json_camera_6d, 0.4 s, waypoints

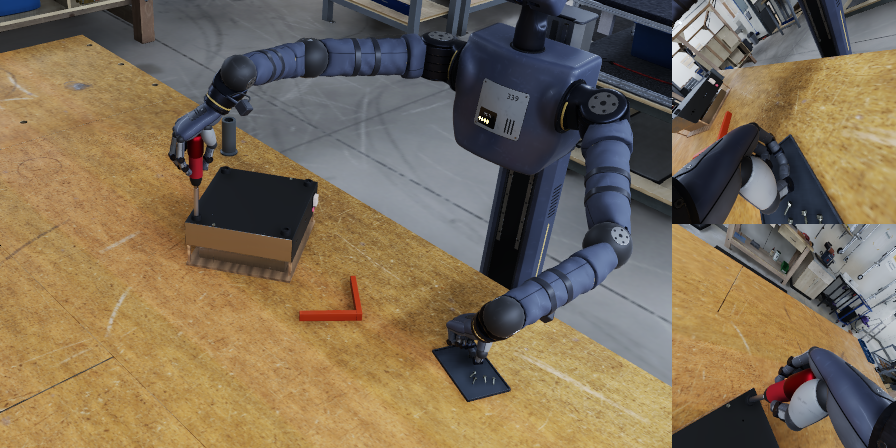R -298 -122 1801, -4 82 58, -93 18 -33, 21, tips 15 27 124, 25 63 125, 6 62 125, -10 43 56, -22 42 51. L 269 269 1710, -7 83 55, 29 55 -79, 0, tips 18 -40 106, 19 -51 108, 7 -45 63, -10 -43 56, -22 -41 51. Base. Camera 1152, 6 -83 -55
{"right": {"position": [-0.298, -0.122, 1.801], "rotation": [0.369, 0.550, -0.749, -0.928, 0.180, -0.326], "gripper": 0.021, "thumb": [0.015, 0.027, 0.124], "index": [0.025, 0.063, 0.125], "middle": [0.006, 0.062, 0.125], "ring": [-0.010, 0.043, 0.056], "little": [-0.022, 0.042, 0.051]}, "left": {"position": [0.269, 0.269, 1.710], "rotation": [0.955, -0.104, 0.277, 0.288, 0.546, -0.787], "gripper": 0.000, "thumb": [0.018, -0.040, 0.106], "index": [0.019, -0.051, 0.108], "middle": [0.007, -0.045, 0.063], "ring": [-0.010, -0.043, 0.056], "little": [-0.022, -0.041, 0.051]}, "base": [0.000, 0.000, 0.000]}

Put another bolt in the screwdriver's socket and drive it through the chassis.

{"right": {"position": [-0.299, -0.115, 1.804], "rotation": [0.370, 0.549, -0.749, -0.928, 0.185, -0.323], "gripper": 0.006, "thumb": [0.021, 0.053, 0.115], "index": [0.021, 0.047, 0.119], "middle": [0.006, 0.052, 0.120], "ring": [-0.010, 0.042, 0.056], "little": [-0.021, 0.041, 0.052]}, "left": {"position": [0.268, 0.274, 1.713], "rotation": [0.961, -0.100, 0.257, 0.269, 0.547, -0.793], "gripper": 0.000, "thumb": [0.019, -0.048, 0.102], "index": [0.021, -0.043, 0.102], "middle": [0.007, -0.045, 0.063], "ring": [-0.010, -0.043, 0.056], "little": [-0.022, -0.041, 0.051]}, "base": [0.000, 0.000, 0.000]}
